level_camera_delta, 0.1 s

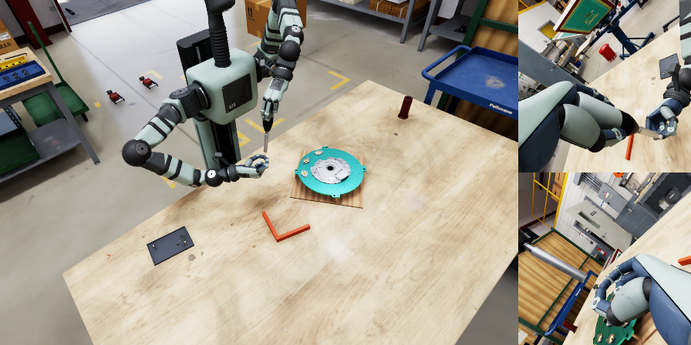R -31 785 832, 70 -25 66, 70 7 -71, 0, tips 16 35 90, 16 45 91, 6 38 53, -8 36 47. L -12 614 843, -15 98 -13, 37 18 91, 27, tips 14 -19 104, 21 -59 105, 5 -58 106, -9 -36 47. Base. Camera 983, -5 72 69, 100 7 0

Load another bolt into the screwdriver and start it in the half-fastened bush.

R500500500t500508496i503488490m500500501r500500500 L500499500500500500485t502471489i498516495m500515494r500500500 B500500500
